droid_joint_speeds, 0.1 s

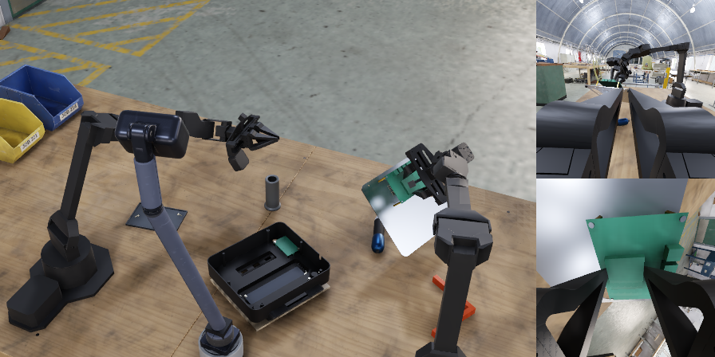R joints 14 8 94 30 48 28, 524 -274 198, 41 49 -77, 32 71 62, 39. L joints 24 26 90 108 72 60, 472 80 267, 0 -99 12, -100 0 0, 6. Camera -810 -521 1282, 70 34 -63, 42 -91 -2

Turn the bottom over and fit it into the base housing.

[0.13, -0.24, 0.41, 1.21, -0.28, -0.91, 0.57, 0.04, 0.02, -0.04, 0.02, -0.04, 0.00, 0.90]
